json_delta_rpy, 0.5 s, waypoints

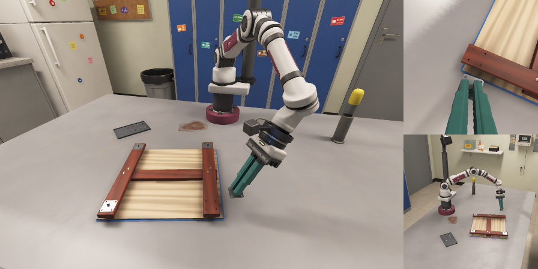R 534 142 81, 31 -42 -85, -81 -59 0, 6. Camera 867 158 434, -81 -26 -52, -29 96 -2

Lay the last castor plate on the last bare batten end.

{"arm": {"position": {"x": 2.3, "y": -14.0, "z": -16.6}, "rotation": {"roll": -0.2, "pitch": -0.2, "yaw": -4.0}, "grip": 0.00}}
